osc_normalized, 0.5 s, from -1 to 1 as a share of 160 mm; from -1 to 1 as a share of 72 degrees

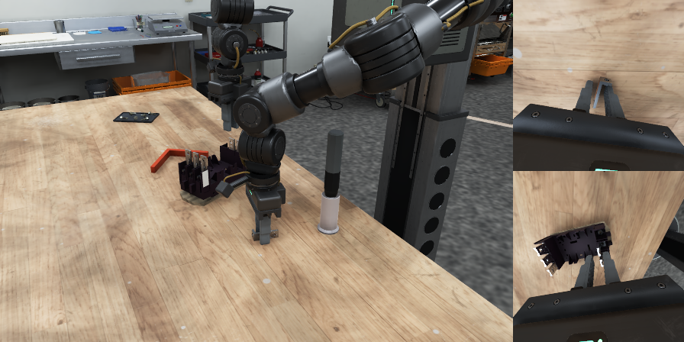R 506 -48 159, 1 -1 -100, -91 -41 0, 18. L 552 240 12, 0 0 -100, -18 -98 0, 22. Base. Camera 878 925 540, -37 -82 -44, -91 42 -1

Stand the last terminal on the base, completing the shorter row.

[0.000, 0.000, 0.000, 0.000, 0.000, 0.000, 0.68, 0.001, 0.001, 0.003, 0.000, 0.000, 0.000, 1.00, 0.000, 0.000, 0.000]
